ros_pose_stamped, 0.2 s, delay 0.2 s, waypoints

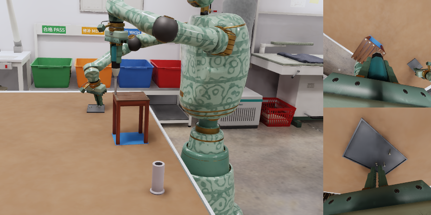R 538 -320 31, -23 -26 -94, 75 -67 0, 8. L 490 144 355, 0 0 -100, 46 -89 0, 34. Base. Camera 620 1620 588, -21 -94 -28, -98 21 5
right_pose: {position: {x: 0.5377, y: -0.3199, z: 0.0312}, orientation: {x: 0.899, y: 0.402, z: -0.159, w: 0.072}}
right_gripper: {position: 0.0075}
left_pose: {position: {x: 0.4905, y: 0.1443, z: 0.3551}, orientation: {x: 0.972, y: 0.235, z: -0.002, w: 0.001}}
left_gripper: {position: 0.0340}
base: {forward: 0.0000, left: 0.0000, turn_left: 0.000}

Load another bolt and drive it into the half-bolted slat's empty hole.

right_pose: {position: {x: 0.5350, y: -0.3234, z: 0.0172}, orientation: {x: 0.906, y: 0.386, z: -0.160, w: 0.069}}
right_gripper: {position: 0.0166}
left_pose: {position: {x: 0.4906, y: 0.1444, z: 0.3536}, orientation: {x: 0.972, y: 0.233, z: -0.006, w: -0.003}}
left_gripper: {position: 0.0000}
base: {forward: 0.0000, left: -0.0005, turn_left: 0.000}
